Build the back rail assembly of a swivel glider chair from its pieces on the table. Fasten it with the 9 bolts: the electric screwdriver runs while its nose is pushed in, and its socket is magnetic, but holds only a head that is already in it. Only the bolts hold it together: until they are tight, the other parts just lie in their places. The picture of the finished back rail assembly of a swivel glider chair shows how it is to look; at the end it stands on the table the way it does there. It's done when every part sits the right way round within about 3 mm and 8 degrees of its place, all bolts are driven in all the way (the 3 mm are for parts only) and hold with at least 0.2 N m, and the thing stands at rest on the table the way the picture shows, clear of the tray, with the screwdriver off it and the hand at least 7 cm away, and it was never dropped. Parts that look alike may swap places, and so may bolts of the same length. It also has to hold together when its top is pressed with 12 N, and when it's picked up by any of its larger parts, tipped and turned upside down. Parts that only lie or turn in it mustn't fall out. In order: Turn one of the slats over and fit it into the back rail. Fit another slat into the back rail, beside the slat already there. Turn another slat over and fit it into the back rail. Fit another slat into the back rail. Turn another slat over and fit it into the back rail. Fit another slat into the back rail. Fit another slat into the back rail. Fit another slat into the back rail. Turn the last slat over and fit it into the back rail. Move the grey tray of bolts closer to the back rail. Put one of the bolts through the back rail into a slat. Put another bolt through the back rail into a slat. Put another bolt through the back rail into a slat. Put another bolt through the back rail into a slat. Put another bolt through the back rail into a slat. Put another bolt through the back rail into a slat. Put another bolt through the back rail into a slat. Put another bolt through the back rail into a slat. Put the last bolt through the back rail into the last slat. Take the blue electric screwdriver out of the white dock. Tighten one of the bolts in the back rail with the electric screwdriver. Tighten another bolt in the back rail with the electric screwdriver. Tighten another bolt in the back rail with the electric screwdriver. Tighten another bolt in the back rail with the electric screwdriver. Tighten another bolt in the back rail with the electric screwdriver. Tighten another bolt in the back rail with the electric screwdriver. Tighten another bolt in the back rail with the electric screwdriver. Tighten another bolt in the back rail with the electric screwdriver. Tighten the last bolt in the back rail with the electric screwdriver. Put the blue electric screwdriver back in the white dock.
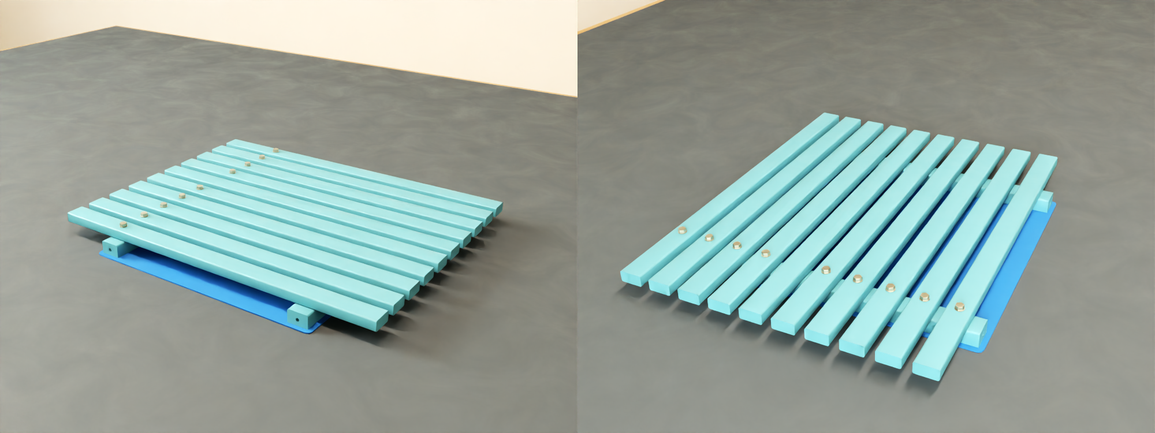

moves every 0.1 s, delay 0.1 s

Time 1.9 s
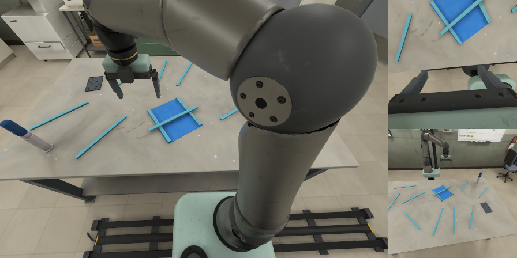C555 R455586343499600499600501501110e519521280

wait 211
R504501503501498500460
R510502507502494500460
R520503514503489499460
R531505522504483498461
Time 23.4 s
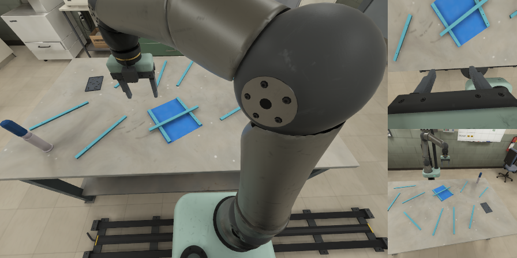C555 R458587346499600501600501508064e520520279

R538507526505479498500
R541509526506478498500
R542510525507477497500
R542510524507477496500
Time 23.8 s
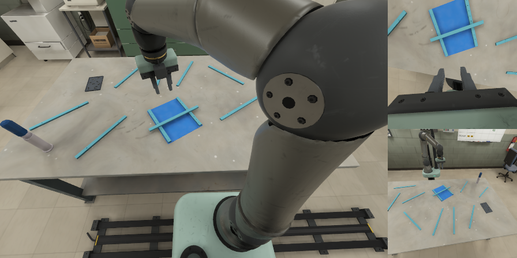C555 R475590356501600509592496538034e525519277

R543511523506477495500
R544512521506477494500
R545513519506477494500
R546513518506477494500
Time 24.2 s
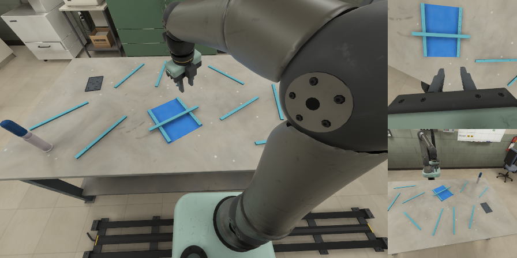C555 R495596366504598519573484567034e529518275

R547515518506477493500
R547517517506478492500
R546517516506478492500
R546516514506478492500
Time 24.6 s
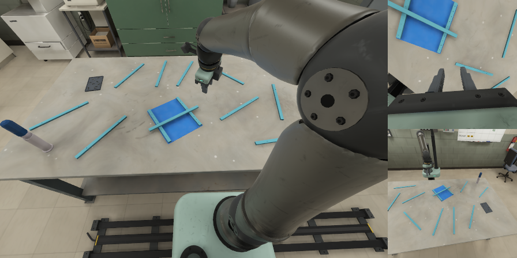C555 R516603373506595529544471585034e532518273

R547516513505478491500
R546517512505478490500
R546519512505478490500
R548518510506479489500
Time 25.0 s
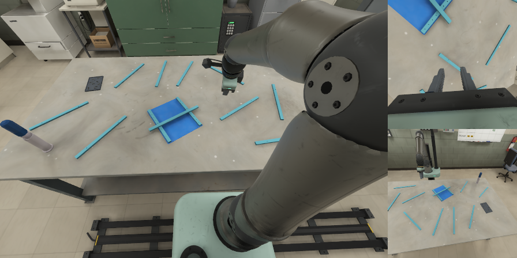C555 R537610379507592539509461592034e535518274

R548518509506479489500
R547519507505479488500
R547520507505479487500
R547519506505480487500
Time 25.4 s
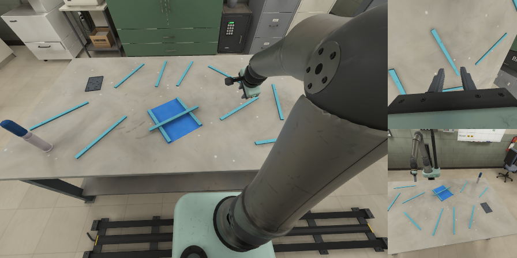C555 R558619383509587548473456585034e537519279

R542516504504483489500
R528511502503488492500
R518507501502492494500
R514506500501494495500
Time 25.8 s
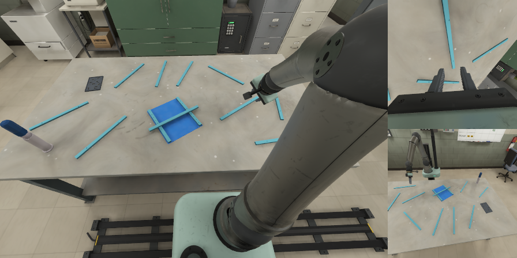C555 R574624385510583555449457575034e543521284

R514507501501494496500
R514507501502494496500
R516507501502493495500
R519508500502492494500
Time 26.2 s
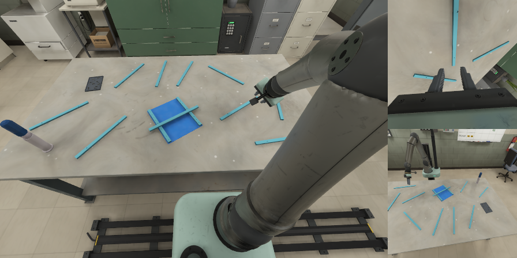C555 R581628385510581557440459569034e549522286

R521509501502491493500
R523510500503491493500
R526512501503490491500
R534517500504486488500
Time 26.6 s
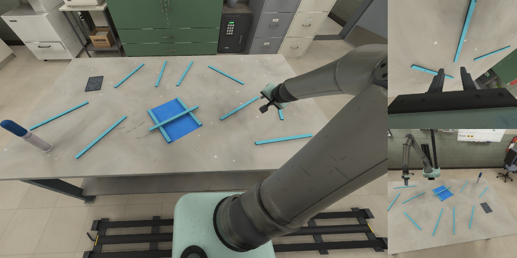C555 R590632385511578561427465558034e564524284

R541521501504483486500
R546523498504483484500
R544524496504483483500
R544524493505484484500
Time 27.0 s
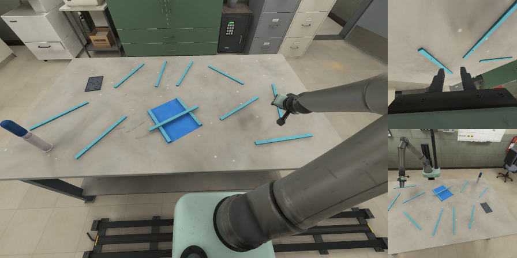C555 R608641385512572568409481536034e584533282

R542523491504485485500
R531517492503489488500
R518510494502494493500
R507504498501497497500
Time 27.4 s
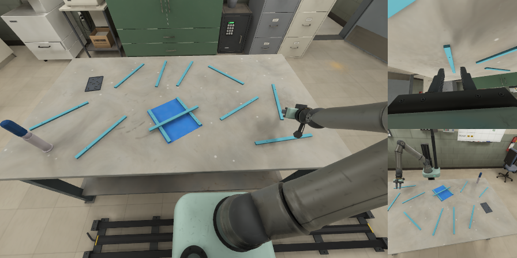C555 R624649382512566574401499517034e598543279

hold
R500500500
hold
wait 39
R501503501
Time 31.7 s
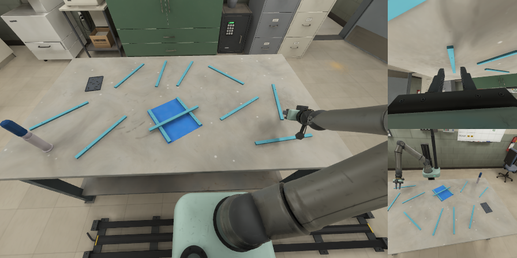C555 R625649382512566575401500515034e600544278

R501508503
R501516507e496503523
R501523511499500499500
R501525511e495509533
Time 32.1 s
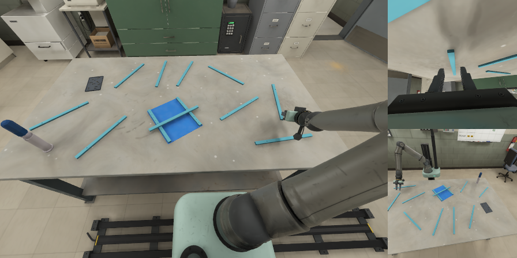C555 R625655384512566575401500515034e600546283

R501522507e495509528
R500517504e495507521
R501512501e496505515
R501508500e497502510
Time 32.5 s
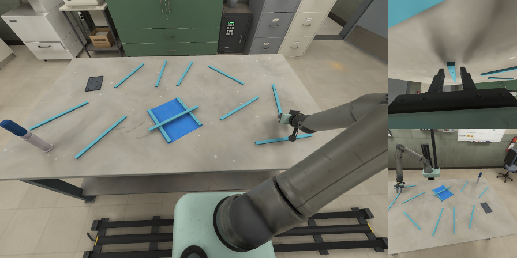C555 R626663387512566574401501515034e598549295

R500504500e497501507
R500502500
Re498500502
hold
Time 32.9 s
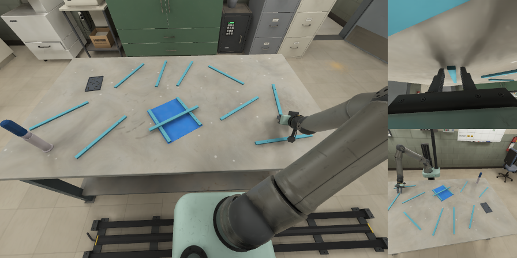C555 R626665387512566574401501515034e597550298

R500500500
hold
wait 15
R500500500500499500466
hold
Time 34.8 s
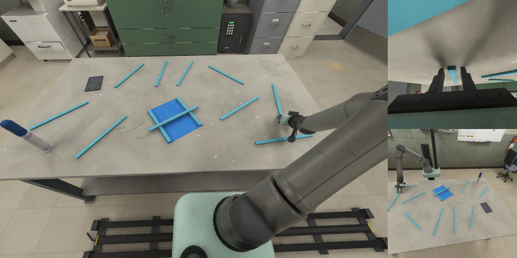C555 R626665387512566574401501515031e597550298

hold
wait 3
R499499500
R499496500e495496502
R498490502501502502500e491492502
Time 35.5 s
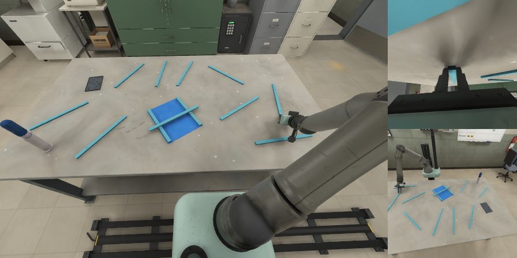C555 R626665387512566574401501515016e597550298

R492481507502505507500e486488501
R485474512503509512500e484485499
R477470520504513517500
R471469525504516522500
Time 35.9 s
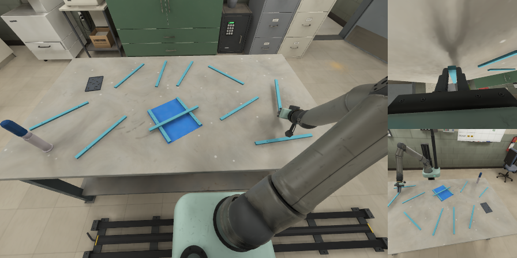C555 R621656391510565575404487525016e592545298

R468469526504517524500
R465469527504517524500
R464471528504516525500
R464471529504516525500
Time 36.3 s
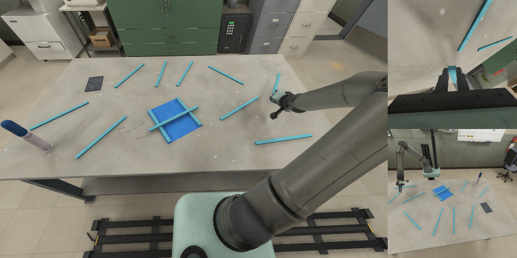C555 R606643402507564576424453546016e588541296

R465471528503517525500
R463471528502516525500
R464473528502516525500
R464473528502516524500
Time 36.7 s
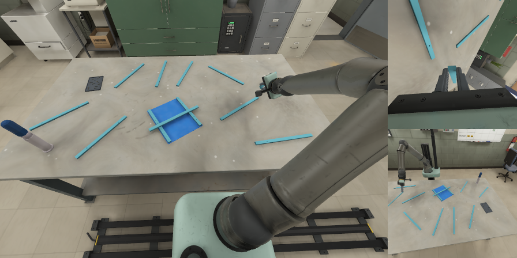C555 R591631414502563578461429559016e584539297

R463473528502516524500
R465474527502516524500
R466475527501516524500
R467474527501515524500
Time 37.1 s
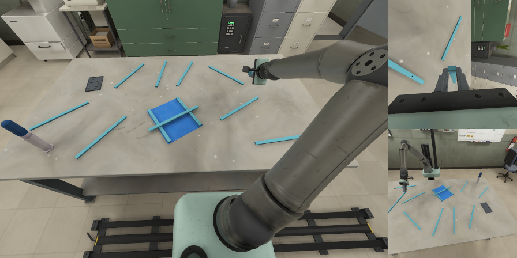C555 R574620426498561579506421561016e576537302

R468471526501514523500
R469469525500514522500
R467468525500514522500
R466469526500514522500
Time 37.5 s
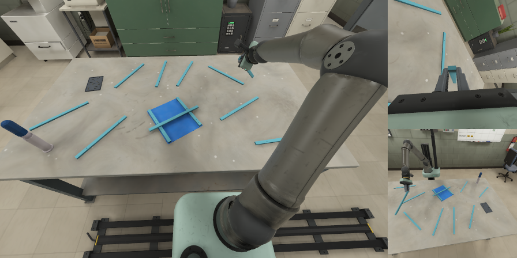C555 R560607438493560580546431556016e567535307

R466473527500514523500
R465475529500514524500
R463477530499514524500
R461481530499514525500
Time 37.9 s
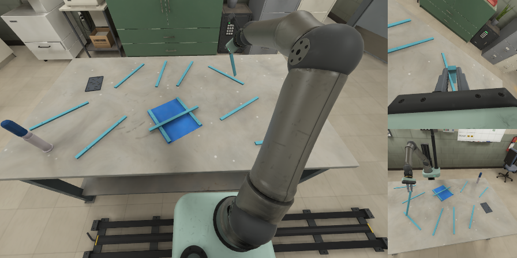C555 R544595450489557581578454543016e555536314

R460488529499514525500
R463498527499514524500
R468507521499512520500
R477513510499508516500
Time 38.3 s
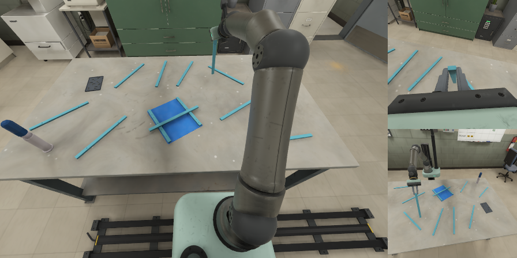C555 R527592463485555582596488525016e542542324

R490513494500505509500
R501511480500502504500
R505509472
R508511469499500500500
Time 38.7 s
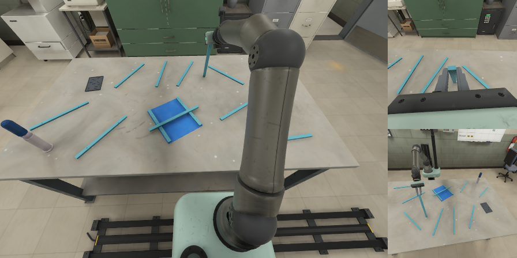C555 R523597459484553583598500519016e540542324

R507515466
R508518463
R509521460496500499500
R509524459492500498500
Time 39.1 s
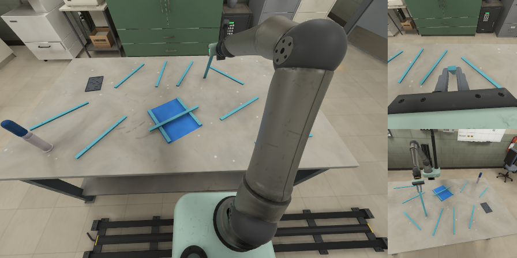C555 R526603443484553583598500518016e547535314

R508527460488500497500
R508529462484500497500
R507533465481500497500
R507535467480500496500
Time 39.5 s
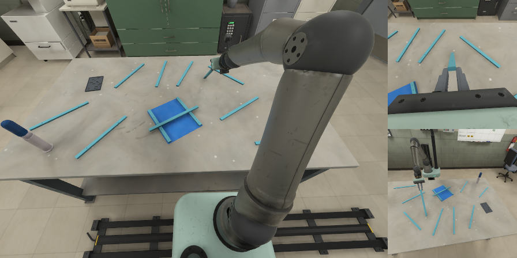C555 R529615426486568572598500519016e547529306

R507537469479500495500
R507538471478500495500
R506539474479500496500
R504541477479500496500
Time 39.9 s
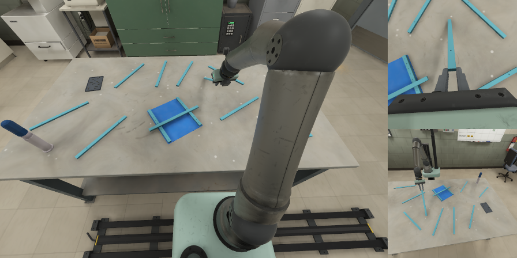C555 R532631412490587548598500519016e540530307

R503542479479500496500
R503543482479500495500
R504543485480500496500
R503541488482500496500
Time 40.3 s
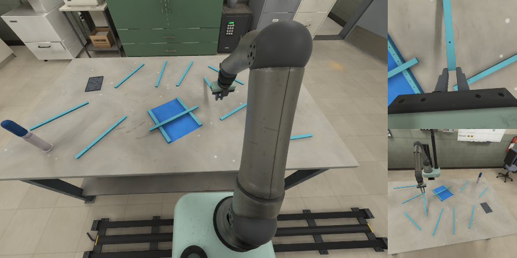C555 R534649403496598519598500519017e536536318

R503538491485500497500e491526528
R501533493489500498500
R501524496
R500516498498500499500
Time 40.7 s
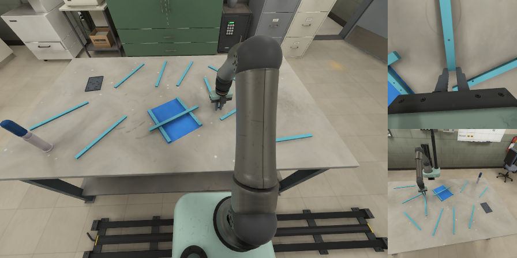C555 R535665399499600500598501518016e534547329

R499508499
R499503500499500500500
hold
hold
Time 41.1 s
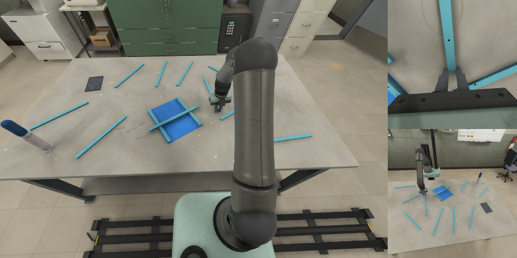C555 R534668399500600499598500518016e533549332

hold
hold
hold
R500500500500500500518
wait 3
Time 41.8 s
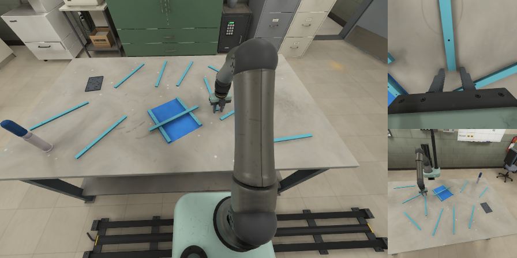C555 R534668399500600499598501518034e533549332

R500500501
R499498504
R497497512
R495496525
R493497536
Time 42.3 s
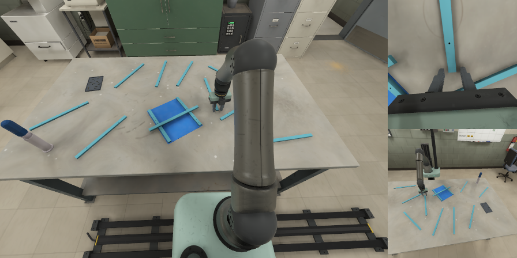C555 R534667402500600499598501518034e533550333

R492499543
R492500545
R492502544
R492503536500500500500
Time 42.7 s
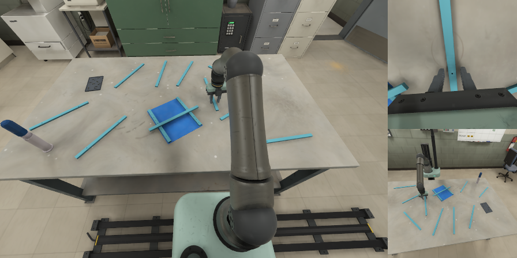C555 R531666419500600498598501518034e532562342

R494505524
R497504513
R499503506
hold
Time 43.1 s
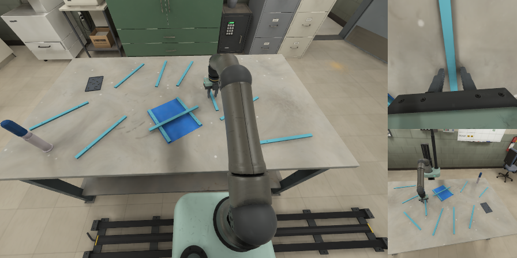C555 R529668431500600498598501518034e531575348

R500501500
hold
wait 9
R500501500500500500466
hold
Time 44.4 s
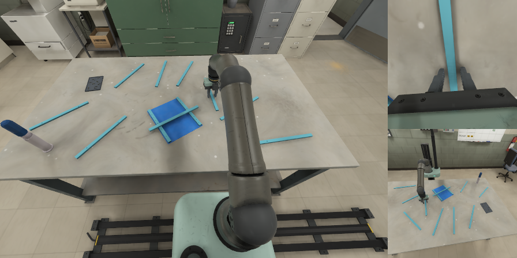C555 R528668431500600499598501518034e531575348

hold
hold
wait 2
R500499500
R500495500
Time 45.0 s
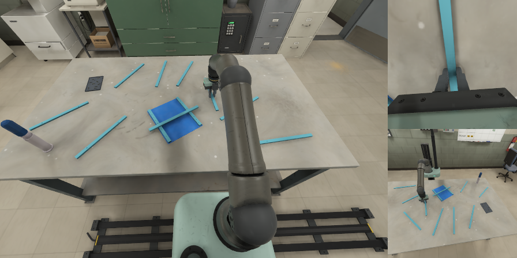C555 R528668431500600499598501518016e531575348

R500489499500499500500
R498482496500495500500
R493479491500490500500
R487480485500483500500
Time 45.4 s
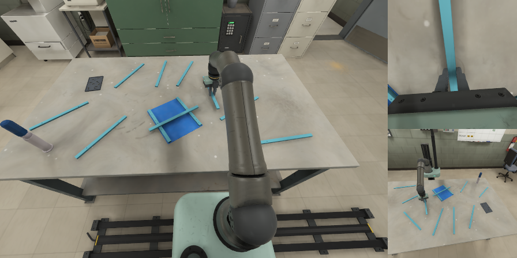C555 R528663430500600499597501524016e531572347

R481484480500477500500
R477488476499473500500
R476491474499472500500
R476493473500472500500
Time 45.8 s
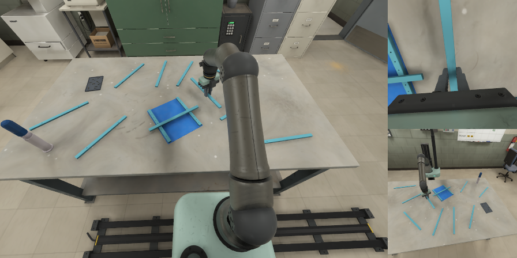C555 R519656421500600498583501556016e529561341

R475494472500471500500
R476495472500471500500
R477497473500472501500
R477498472499472501500
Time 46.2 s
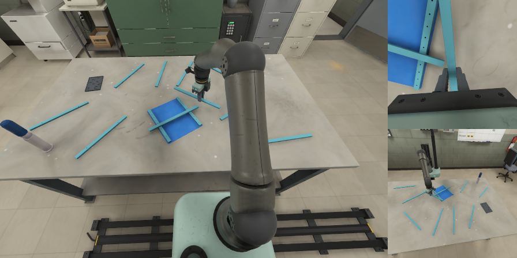C555 R509654408501600499550500586016e528551333

R476500472499472500500
R476501472500472500500
R476502473500472500500
R477504473500472500500
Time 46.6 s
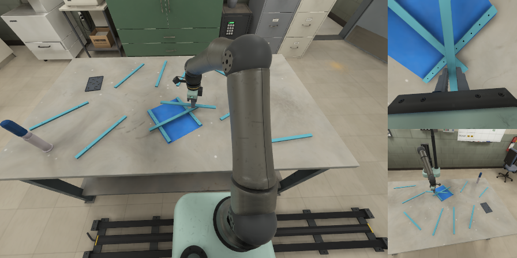C555 R499654396501600499510501600016e527546328

R478506474500472500500
R480507475500473501500
R482507478500476501500
R487506484500482500500
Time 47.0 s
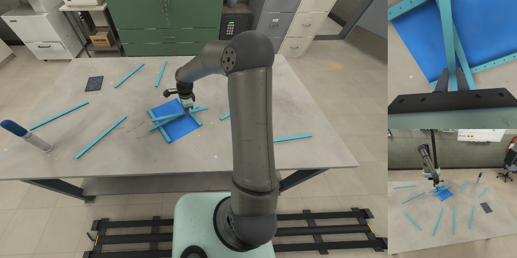C555 R490657385501600500468500595016e527543325

R491504490500489500500
R496502496
hold
R500500500499500500500
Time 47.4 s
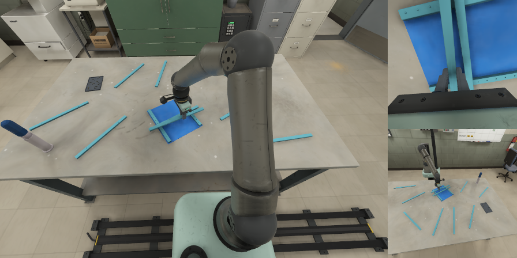C555 R487658382501600501455500589016e526542324

hold
R500500500500500500500
hold
hold
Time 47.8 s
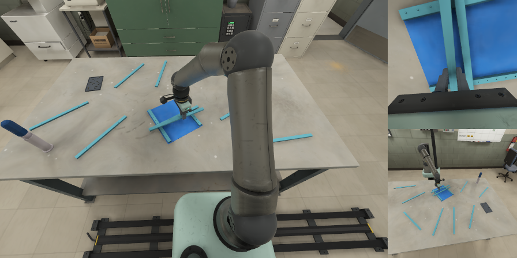C555 R487658382501600500455500589016e526542325

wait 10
R500503500500500499500
R500509500501500498500
R500512500501500498500
R500510500
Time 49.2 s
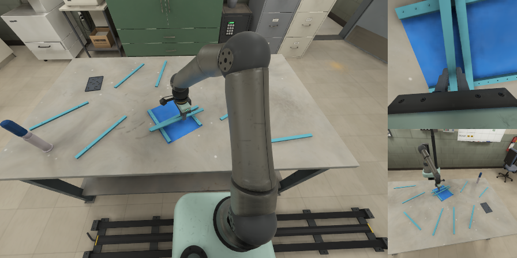C555 R487661382503600501455501589016e525543325

R500507500
R499505499
R498504498
hold
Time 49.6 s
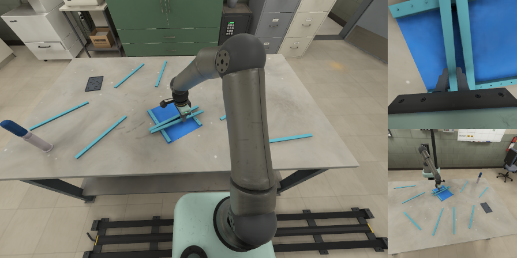C555 R486664382503600501455501589016e524545326

R500502499
R500502500
R500503500
R500503500
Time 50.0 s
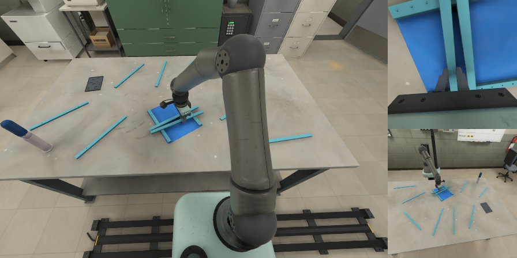C555 R486665381502600500455501589016e524545327

R500503500
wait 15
R500502500
R500500500
R500499500501500499514
hold
